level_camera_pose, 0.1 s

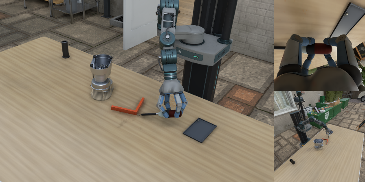R 192 828 1095, 11 87 -49, 30 -50 -82, 47, tips 0 -32 156, 31 0 156, 0 34 156, -33 0 156. Base. Camera 888, 2 54 84, 100 -3 0
R548707524511587451530450418047t500500500i500500500m500500500r500500500 B500500500

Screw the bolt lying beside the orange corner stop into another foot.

R547708524511587451530450418033t500525488i465489480m498472486r539489477
